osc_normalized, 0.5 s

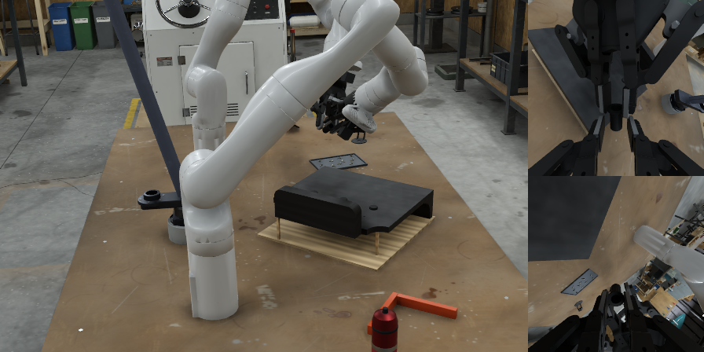R 380 134 219, -42 69 -59, -78 6 63, 22. L 367 177 208, -22 -62 -76, -89 -18 41, 32. Camera 100 -1606 814, 5 92 -38, 100 -7 -4

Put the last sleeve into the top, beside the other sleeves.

[0.017, -0.035, 0.025, -0.012, -0.005, 0.003, 0.99, 0.048, 0.377, 0.176, 0.108, 0.135, 0.171, 0.26]
